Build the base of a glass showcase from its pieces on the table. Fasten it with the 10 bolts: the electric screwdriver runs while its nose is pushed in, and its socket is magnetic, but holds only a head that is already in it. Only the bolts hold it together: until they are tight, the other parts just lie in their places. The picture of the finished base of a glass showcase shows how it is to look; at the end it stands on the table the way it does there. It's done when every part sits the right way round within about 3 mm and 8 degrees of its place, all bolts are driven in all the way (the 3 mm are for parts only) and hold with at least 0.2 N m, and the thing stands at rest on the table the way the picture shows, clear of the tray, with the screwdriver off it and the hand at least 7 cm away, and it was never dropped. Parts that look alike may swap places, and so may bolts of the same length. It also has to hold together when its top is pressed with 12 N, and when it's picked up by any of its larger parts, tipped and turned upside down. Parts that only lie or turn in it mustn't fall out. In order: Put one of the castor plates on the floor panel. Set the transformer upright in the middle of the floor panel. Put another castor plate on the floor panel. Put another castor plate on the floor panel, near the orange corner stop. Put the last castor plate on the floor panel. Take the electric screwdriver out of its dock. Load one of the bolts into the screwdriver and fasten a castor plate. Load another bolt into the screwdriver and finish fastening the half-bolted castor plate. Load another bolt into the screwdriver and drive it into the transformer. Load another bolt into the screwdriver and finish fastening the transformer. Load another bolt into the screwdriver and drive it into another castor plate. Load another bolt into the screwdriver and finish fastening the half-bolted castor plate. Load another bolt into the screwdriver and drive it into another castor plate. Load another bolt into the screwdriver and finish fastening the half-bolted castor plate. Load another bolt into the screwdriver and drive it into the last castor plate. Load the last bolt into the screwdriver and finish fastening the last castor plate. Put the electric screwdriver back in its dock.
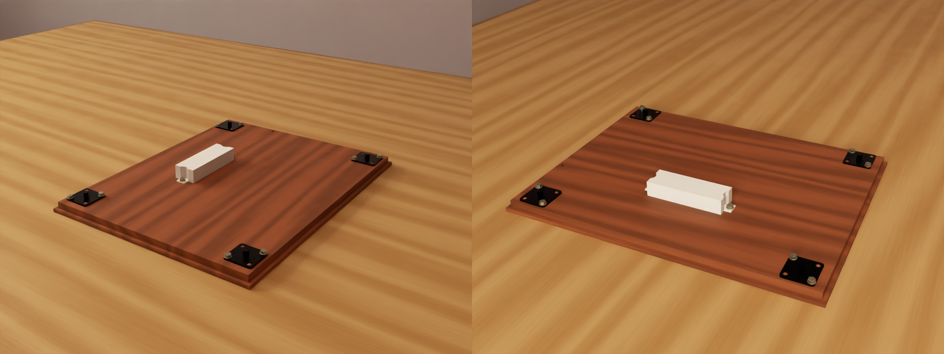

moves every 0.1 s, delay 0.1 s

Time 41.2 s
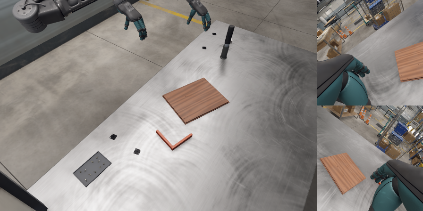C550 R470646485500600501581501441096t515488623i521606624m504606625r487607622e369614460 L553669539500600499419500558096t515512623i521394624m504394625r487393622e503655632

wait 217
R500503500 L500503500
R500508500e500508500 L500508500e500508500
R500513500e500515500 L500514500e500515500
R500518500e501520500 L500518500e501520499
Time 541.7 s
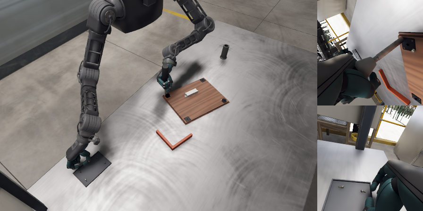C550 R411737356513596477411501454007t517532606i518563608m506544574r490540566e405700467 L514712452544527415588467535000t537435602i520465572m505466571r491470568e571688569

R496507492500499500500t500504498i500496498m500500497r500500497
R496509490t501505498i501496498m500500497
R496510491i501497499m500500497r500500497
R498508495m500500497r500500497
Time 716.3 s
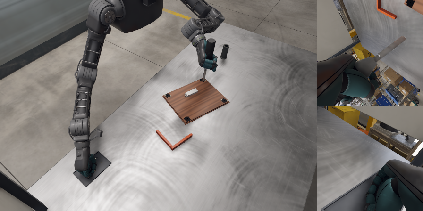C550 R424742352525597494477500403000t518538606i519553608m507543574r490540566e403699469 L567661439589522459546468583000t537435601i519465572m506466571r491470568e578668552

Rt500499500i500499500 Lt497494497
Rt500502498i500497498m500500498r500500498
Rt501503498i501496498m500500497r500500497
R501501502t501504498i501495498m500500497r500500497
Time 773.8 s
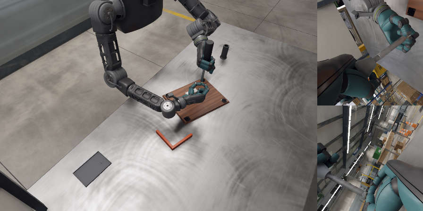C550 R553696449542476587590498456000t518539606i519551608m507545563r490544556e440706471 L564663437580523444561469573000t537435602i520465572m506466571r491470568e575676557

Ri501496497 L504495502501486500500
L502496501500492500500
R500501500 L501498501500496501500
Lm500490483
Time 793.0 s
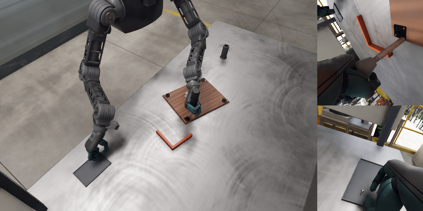C550 R431737368519596481426501433007t517531606i518562608m507544574r490540566e403703477 L550711410561524425579471554000t537435602i519465572m506466571r491470567e558685546

hold
L500506502
Li503491484
L500506501
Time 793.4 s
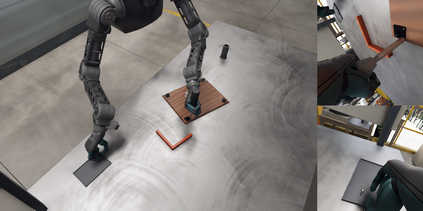C550 R431737368519596481426501433007t517531606i518562608m507544574r490540566e403703477 L550711410561524425579471554000t537435602i519465572m506466571r491470567e558685546

L500507501
hold
hold
L500506502m500490483
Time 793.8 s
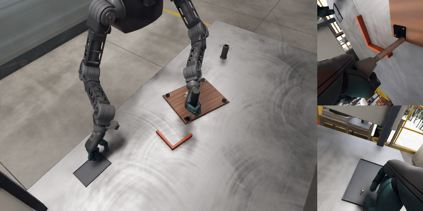C550 R431737368519596481426501433007t517531606i518562608m507544574r490540566e403703477 L550711409561525425579471554000t537435602i520465572m506466571r491470567e558685546

Li502491484
L500506502
hold
L500507502
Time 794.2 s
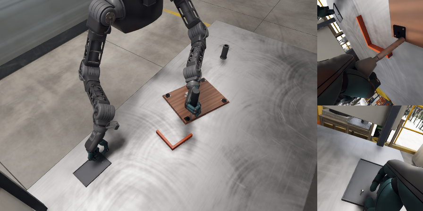C550 R431737368519596481426501433007t517531606i518562608m507544574r490540566e403703477 L550711410561525425579471554000t537435602i520465572m505466571r491470567e558685546

hold
hold
hold
hold
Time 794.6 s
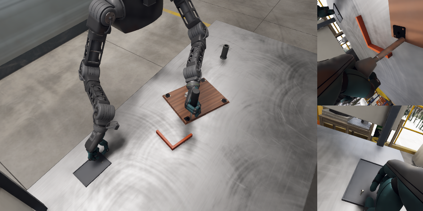C550 R431737368519596481426501433007t517531606i518562608m507544574r490540566e403703477 L550711410561525425579471554000t537435602i520465572m505466571r491470567e557685546

hold
hold
hold
Lm501490483
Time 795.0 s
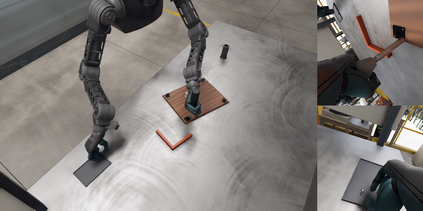C550 R431737368519596481426501433007t517531606i518562608m507544574r490540566e403703477 L550711410561525425579471554000t537435602i520466572m505466571r491470567e557685546

L500507501
hold
hold
hold
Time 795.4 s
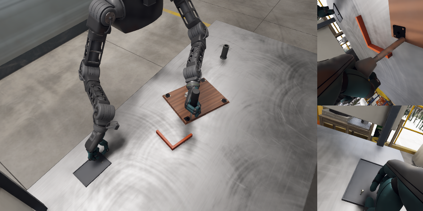C550 R431737368519596481426501433007t517531606i518562608m507544574r490540566e403703477 L550711409561525425579471554000t537435602i520465572m506466571r491470567e557685546

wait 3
Li502491485
hold
hold
R499501500
R495503494500500501500
R491506488
R489509486
R490511487
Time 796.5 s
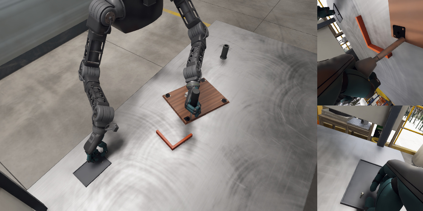C550 R430738365518597481426500433007t517531606i518562608m507544574r490540566e403703475 L550711409561525425579471554000t537435602i520465572m506466571r491470567e557685546

R494511491 Lr499488480
R499507494 Lm500490483
R502504495
R503501495
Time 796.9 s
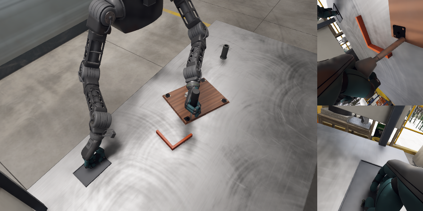C550 R427742361518597481426501433007t517531606i518562608m507544574r490540566e404702472 L550711409561525425579471554000t537435602i520465572m505466571r491470567e557685546

R502497496500501500500
R502494498500503500500 Lt498495497
R504493501500509500500
R506494505500516500500
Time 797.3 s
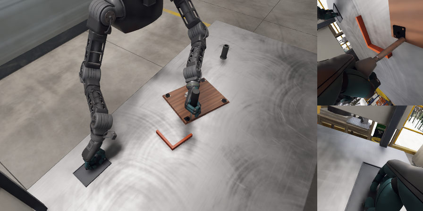C550 R429741359518597481425500434007t517531606i518562608m507544574r490540566e406702470 L550711409561525425579471554000t537435602i520465572m505466571r491470567e557685546

R509495507500523500500e525503491
R509497508500528501500 Lm501490483
R510498508501531501500
R511499508501532500500
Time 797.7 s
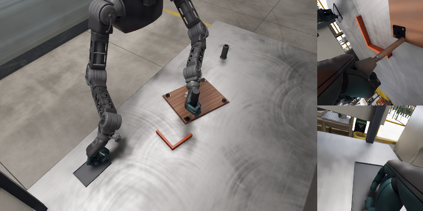C550 R432739361512596477411501455007t517531606i518562608m507544574r490540566e416703467 L550711409561525425579471554000t537435602i520465572m505466571r491470567e557685546

R511499507500531500500
R510498507500529501500
R508498506501523501500
R505498505501516500500
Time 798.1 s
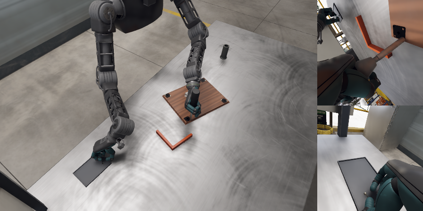C550 R436738364500597474400501504007t517531606i518562608m507544574r490540566e432702461 L550711409561525425579471554000t537435602i520465572m506466571r491470567e557685546

R501500503500508500500 Lt497494497
hold
hold
hold
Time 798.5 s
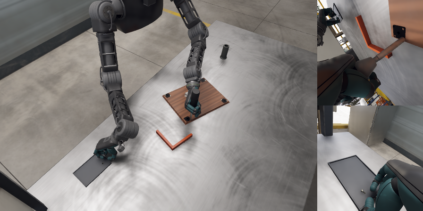C550 R438738365496597475402500519007t517531606i518562608m507544574r490540566e437700459 L550711409561525425579471554000t537435602i520465572m506466571r491470567e557685546

hold
Lr500488481
hold
hold
hold
hold
hold
hold
Lr499488481
hold
hold
hold
hold
hold
hold
hold
Lm500490483
hold
hold
hold
hold
hold
Li502491486
hold
Lt497493496
Lm501490483
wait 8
Rt500501500
R496502499500501500500t500503499i500498499m500500499 Li502491485
R493505496t500504499i500496499m500500497r500500497 Lt497494496
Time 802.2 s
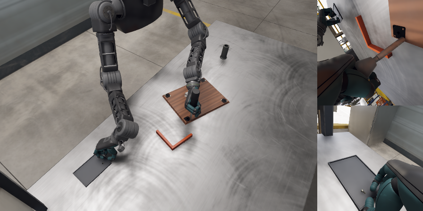C550 R438738365496597475402500518006t517532606i518562608m507544574r490540566e436700459 L550711409561525425579471554000t537435602i520465572m506466571r491470567e557685546

R491508495500501500500t501505498i501495498
R492509495500501500500m500500497r500500497
R495509498t500503499i500497499m500500497r500500497
R498507500t500502500i500498500m500500497
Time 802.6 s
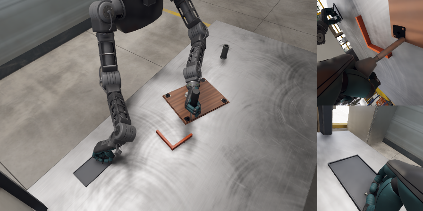C550 R435741363495597475402500520000t518537604i519557606m507544570r490540562e436699457 L550711409561525425579471554000t537434601i520465572m506466571r491470567e557685546

R499506501t500502500i500498500m500500497r500500497
R498505501t499497502i499503502m499501504r500500505
R498504501t499496502m499501504
Rt499495502 Lt497494497
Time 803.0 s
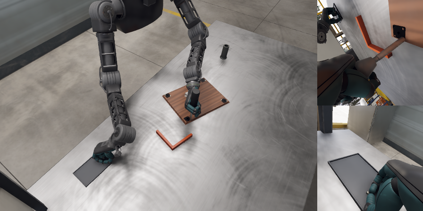C550 R434743363495597474402501520000t518538605i519557606m506544570r490540563e436699457 L550711409561525425579471554000t537434601i520465572m506466571r491470568e557685546

Rm500500502
Rt500496503i499503502
Rt500496503m500500502
Ri499503502m500500502 Lt497494497
Rt500496503
Rt500496503i499502502
hold
Rt500502502i500497502
Rt500503501i500496501
Ri501495500
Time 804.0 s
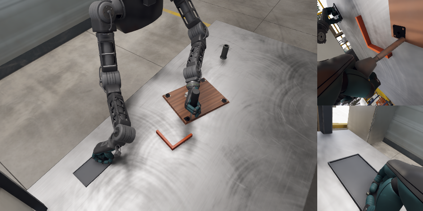C550 R434742362495597474402501520001t517536606i518559607m506544574r490540566e436699457 L550711409561525425579470554000t537435602i520465572m506466571r491470568e558685546

Rt500502500i501495500
Ri501495500
Rt500502500i500497500
Rt500498500i499500500
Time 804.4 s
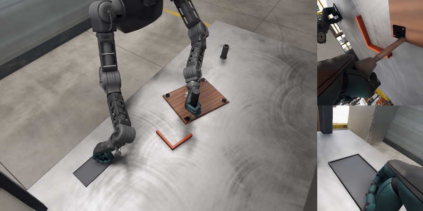C550 R434742362495597474402501520000t518539606i519552608m506544574r490540566e436699457 L550711409561525425579470554000t537435602i520465572m506466571r491470568e558685546

Rt500501499i500498499m500500499 Lm500490483
R499504502t501503498i501496498m500500497r500500497
R500501502t501504498
R500497502t500505498m500500497r500500497e496499498
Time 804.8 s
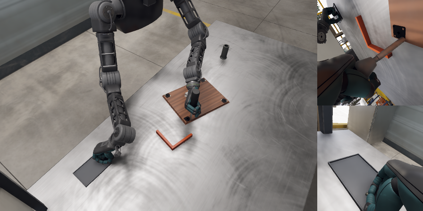C550 R434743362495597474402500520000t518538605i519552607m506544573r490540565e436699457 L550711409561525425579470554000t537435602i520465572m505466571r491470568e558685546

R500493501m500500497r500500497 Lt497494496
R498490500i500496498m500500497
R500488501m500500497r500500497
R500488502m500500497r500501497
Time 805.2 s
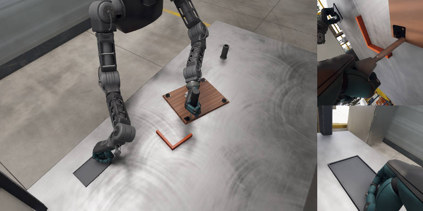C550 R434740363495597475402501520000t518539606i519552608m506544569r490540561e435699457 L550711409561525425579471554000t537435602i520465572m505466571r491470567e557685546

Rm500500497
Rm500500497r500501498
Rm500500497r500501498 Lm501490483
R499500500m500501498
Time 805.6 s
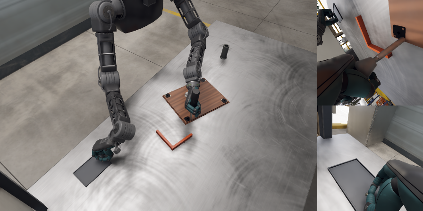C550 R434737363495597475402501520000t518539606i519552608m506544565r490541558e435699457 L550711409561525425579471554000t537435601i520465572m505466571r491470567e557685546

Rm500501498r500501499
Rr500501499
hold
hold
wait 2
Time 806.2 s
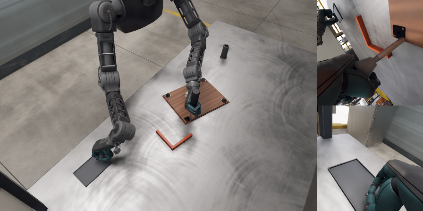C550 R434737363495597475402500520000t518539606i519552608m506545562r490543556e435699456 L550711409561525425579471554000t537435601i520465572m506466571r491470567e557685546

hold
Ri501495497
Lt498495497
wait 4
Lt497495498
Lr500488481
R499500501
R500498502 L500506502
R502495503500498500500
R506491506500493500500 L500504502
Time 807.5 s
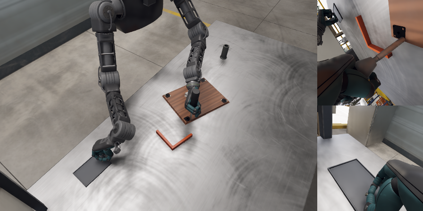C550 R434736363495597475402501520000t518539606i519552608m506545562r490543556e435699457 L550711409561525425579471554000t537435602i520465572m506466571r491470568e557685546

R511489509500488500500 L500503502
R516488513499481500500 L500502502499499498500
R520487516499476500500 L499501501
R524488519498473500500 L497499501499500496500t497494496
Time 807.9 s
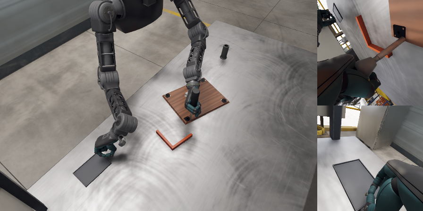C550 R439732366500596474400501503000t518539606i519552608m506545562r490543556e432702462 L550711410561524425578470554000t537435602i520465572m506466571r491470568e557685546

R528489521498471499500 L495499501499500495500
R529490522497470499500e475508524 L493499501499500493500
R529491521497470499500 L491499501499500491500
R529492521497470498500 L488499500500500489500
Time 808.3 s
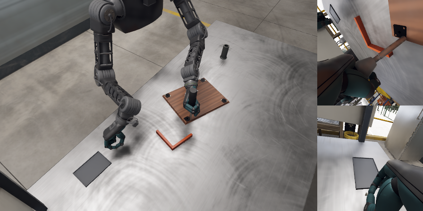C550 R451727375512596473407500462000t518539606i519552608m506545562r490543556e423706472 L548710410563520425576465554000t537435602i520465572m506466571r491470568e556686546

R530492521496470496500 L487499500500500488500
R530491520496470495500e473499518 L487499500500500487500r499488480e494500496
R529490519496471494500 L487499500499500487500e499496494
R529490520496471493500 L488498499499500488500e502492492
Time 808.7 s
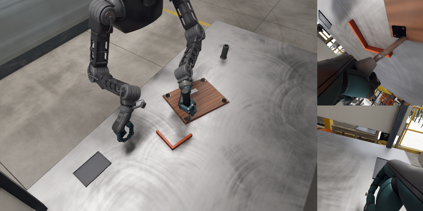C550 R464723384527593476432501426000t518539606i519551608m506545562r490543556e412707481 L543709410565509424570453554000t537435601i520465572m506466571r491470567e553687544

R531490522496471492500 L489496500500500489500e503490492
R532490522496471490500 L491492500500500491500m500490483e504490492
R533490521497472489500 L494488500500500493500e507490494
R535490519498473488500 L498485503e512487496
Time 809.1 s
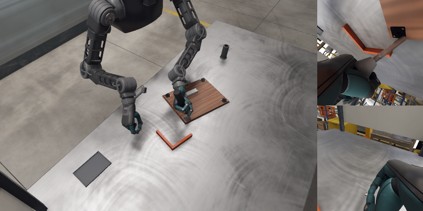C550 R476719393542589484464501407000t518539606i519551607m506545562r490543556e402705485 L539708410566499424562443555000t537435601i520465572m506466571r491470567e554684541

R537490518499473486500 L503481505t497495497
R537492519500473485500 L507478507501499502500
R536492520501474484500 L510476510501498504500
R536490521503475483500 L514474512500498506500
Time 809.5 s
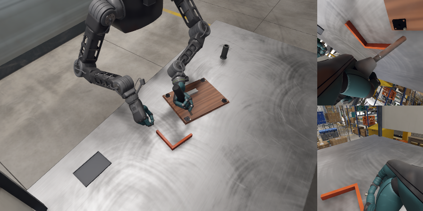C550 R494714403562578506509501400000t518539606i519551607m506545562r490543556e395701483 L539700412566496425559441555000t537435601i520465572m505466571r491470567e559680541

R537490522506475483500 L519473514500497508500
R537490522508476482500 L520473516500496508500t497495498
R537492520509478482500 L518472517499495508500
R537493519511479482500 L517473519499494508500e515495511
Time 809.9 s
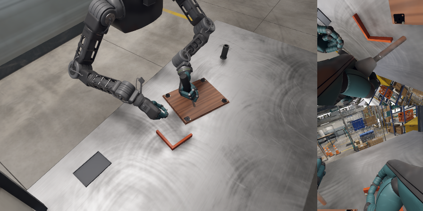C550 R509710415572560536544501410000t518539606i519551607m506545562r490543556e393697474 L546689418569502428562447558000t537435601i520465572m505466571r491470567e566677546

R539494520513479482500 L517474519500492509500
R539494520515480482500 L519474518499491509500
R538495521516481482500 L519474517499490508500r498488481
R538496523518483483500 L519475517499489508500
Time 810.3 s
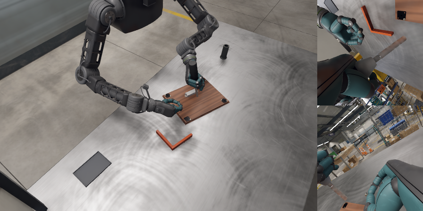C550 R525706425568532565569501428000t518539606i519551607m506545562r490543555e406701468 L553678427575509435561456565000t537435602i520465572m505466571r491470567e572676551

R540496524519484484500 L519475517498488508500
R538496523519485486500 L518476516498488508500
R535495522518487487500 L515477513498489507500r499488481
R530493523515490490500 L511481510498490506500
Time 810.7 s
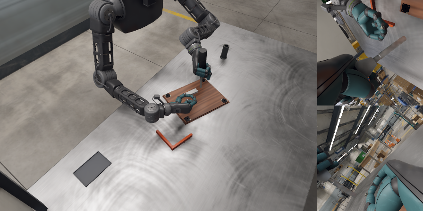C550 R541703435554497584584499446000t518539606i519551607m506545562r490543555e428705469 L561668435584516448554464576000t537435602i520465572m505466571r491470567e574675553

R525492524511493494500e525500505 L509486509499492505500t498495497
R518492522506496497500e509499501 L507490506499494504500
R512492518503498499500 L504494504499496502500
R507494512 L501497501500498501500
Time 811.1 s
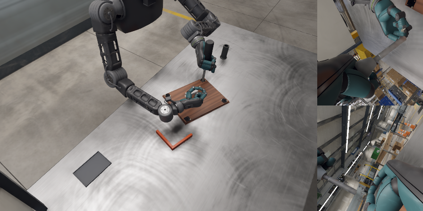C550 R551698446542477588590498456000t518539606i519551607m506545562r490543556e440706470 L566662439588520457547470583000t537435602i520465572m505466571r491470567e574675552

R504496509500500500500t501504498
R502498504
L501499500500499501500r500488481
Lt497494496
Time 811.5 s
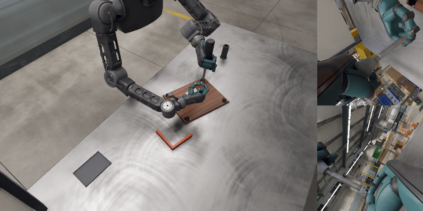C550 R553697450542476588590498457000t518539606i519551607m506545562r490543555e440706472 L566662439589520459546470584000t537435602i520465572m505466571r491470567e573675552

hold
hold
Lt497495497i501491484
hold
hold
R500500500
Lr499488481
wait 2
Lt497495498
Lm501490483
hold
Li502491484
L499500499500502501500
